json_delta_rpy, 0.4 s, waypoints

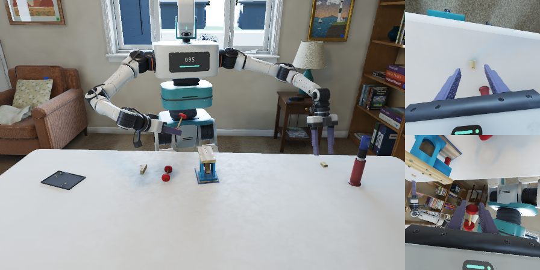R 409 -124 167, -47 75 -47, -79 -59 -15, 34. L 560 531 62, 34 -1 -94, 1 100 0, 64. Base. Camera 1511 -280 642, -89 22 -40, 24 97 0

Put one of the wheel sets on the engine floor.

{"right": {"position": {"x": 21.1, "y": 47.8, "z": 1.2}, "rotation": {"roll": -34.5, "pitch": 12.5, "yaw": -14.5}, "grip": 0.00}, "left": {"position": {"x": -0.1, "y": 0.0, "z": -0.1}, "rotation": {"roll": -0.1, "pitch": 0.0, "yaw": 0.0}}, "base": {"forward": 0.1, "left": -0.1, "turn_left": 0.0}}
